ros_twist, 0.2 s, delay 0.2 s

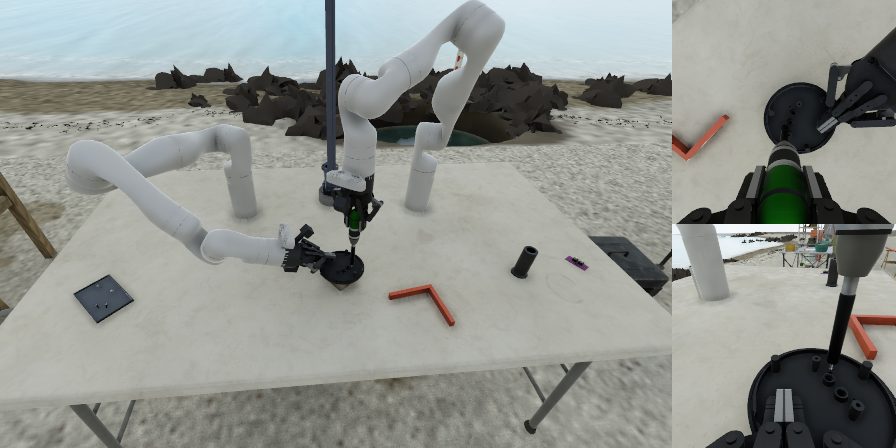R 404 -46 76, -24 88 -40, 97 26 -1, 0. L 434 23 229, 0 1 -100, -57 -82 -1, 30. Camera 1085 -98 741, -78 9 -62, 9 100 2

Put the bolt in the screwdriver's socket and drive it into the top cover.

right_twist: {linear: {x: 0.000, y: 0.000, z: 0.000}, angular: {x: 0.00, y: 0.00, z: 0.00}}
right_gripper: {position: 0.000}
left_twist: {linear: {x: 0.002, y: 0.000, z: -0.011}, angular: {x: 0.00, y: 0.00, z: 0.00}}
left_gripper: {position: 0.000}
